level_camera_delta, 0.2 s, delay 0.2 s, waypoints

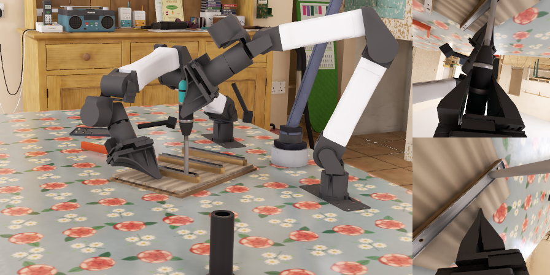R -106 446 1548, 42 79 -45, 41 -61 -68, 0. L -39 294 1549, -83 55 9, -11 0 -99, 34. Camera 473, 0 22 98, 100 -2 0

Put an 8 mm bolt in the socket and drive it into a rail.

R500500500500500500500 L501500500501502502491
